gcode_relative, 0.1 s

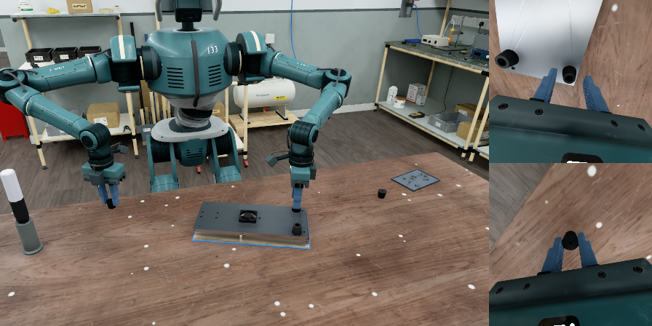R 315 -305 50, 0 3 -100, 51 86 2, 25. L 497 216 75, 0 -2 -100, -94 35 0, 44. Base. Camera 1296 -184 656, -85 26 -47, 29 96 1

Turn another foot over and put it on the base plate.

T1 G91 G1 X3.7 Y5.2 Z9.1 A2.3 B0.2 C-1.9 S0.0
T2 G91 G1 X0.0 Y-4.0 Z9.5 A-1.9 B0.3 C2.0 S44.4
